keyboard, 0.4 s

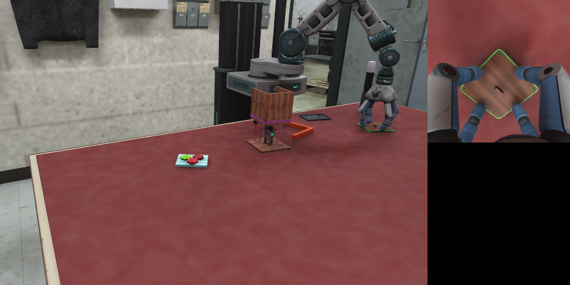R 665 386 1271, 0 100 -1, -8 1 100, 80, tips 0 -49 157, 50 0 157, 0 49 157, -49 0 157. Base. Camera 1169, 1 36 93, 100 -2 0

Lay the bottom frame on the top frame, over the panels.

> r23 x15
